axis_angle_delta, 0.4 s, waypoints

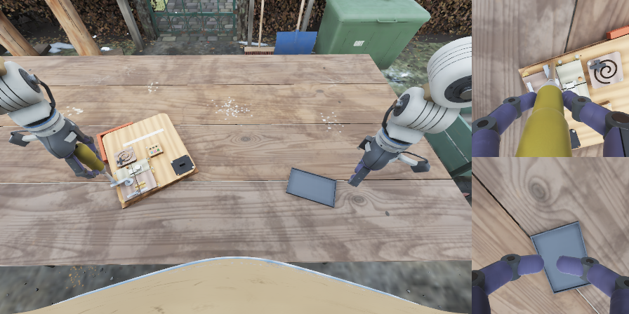R 339 -319 117, -1 0 -100, -77 64 0, 11, tips 0 -14 130, 0 13 131. L 353 363 151, -1 -1 -100, 97 24 -1, 22, tips 0 19 145, 0 -20 146. Base. Head 0 57. Camera 92 0 593, 54 0 -84, 0 -100 0

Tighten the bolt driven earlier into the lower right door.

right position: 0.0 0.0 0.0; gripper: 1.1; index: 0.0 0.0 0.0
left position: 0.0 0.0 0.2; rotation: -0.46 0.42 0.78 0.3; gripper: 0.7; thumb: 0.0 -3.0 -1.5; index: 0.0 4.5 -2.9
